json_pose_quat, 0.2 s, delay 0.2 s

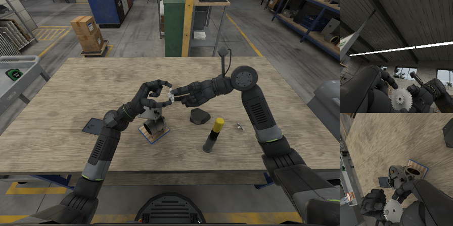R 431 -13 1076, -23 97 -2, 50 10 -86, 43, tips 16 17 125, 24 75 125, 7 76 125, -10 43 56, -22 42 51. L 433 5 1078, -2 -100 0, -68 1 -74, 28, tips 15 -17 124, 15 -76 125, 6 -45 63, -10 -43 57, -22 -41 51. Base. Head 0 50. Camera 78 0 1411, 63 0 -78, 0 -100 0
{"right": {"position": [0.431, -0.013, 1.076], "rotation": [0.692, -0.661, -0.270, -0.105], "gripper": 0.043, "thumb": [0.016, 0.017, 0.125], "index": [0.024, 0.075, 0.125], "middle": [0.007, 0.076, 0.125], "ring": [-0.010, 0.043, 0.056], "little": [-0.022, 0.042, 0.051]}, "left": {"position": [0.433, 0.005, 1.078], "rotation": [0.264, 0.249, -0.661, 0.657], "gripper": 0.028, "thumb": [0.015, -0.017, 0.124], "index": [0.015, -0.076, 0.125], "middle": [0.006, -0.045, 0.063], "ring": [-0.010, -0.043, 0.057], "little": [-0.022, -0.041, 0.051]}, "base": [0.000, 0.000, 0.000], "head": [0.000, 0.871]}

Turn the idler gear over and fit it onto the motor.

{"right": {"position": [0.432, -0.013, 1.076], "gripper": 0.029, "thumb": [0.016, 0.030, 0.122], "index": [0.024, 0.068, 0.124], "middle": [0.006, 0.068, 0.123], "little": [-0.021, 0.042, 0.051]}, "left": {"gripper": 0.042, "thumb": [0.015, -0.007, 0.124], "index": [0.015, -0.087, 0.125], "middle": [0.006, -0.044, 0.074], "ring": [-0.010, -0.041, 0.063], "little": [-0.021, -0.040, 0.057]}}
